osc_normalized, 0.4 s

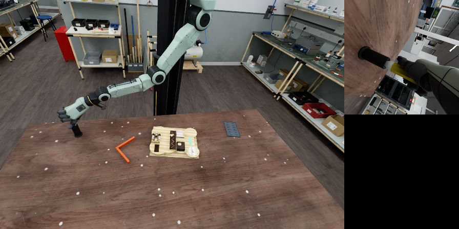R -201 -781 917, -80 -49 -34, 55 -83 -8, 0, tips 79 115 95, 28 66 107, 7 55 92, -16 50 82. Base. Camera 687 -853 1592, -47 56 -68, 71 70 9

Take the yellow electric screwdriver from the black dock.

[0.007, -0.016, 0.338, 0.000, 0.000, 0.000, 1.00, 0.000, 0.000, 0.000, 0.001, -0.009, -0.004, 0.000, -0.002, -0.007, 0.000, 0.000, 0.000, 0.000, 0.000, 0.000]
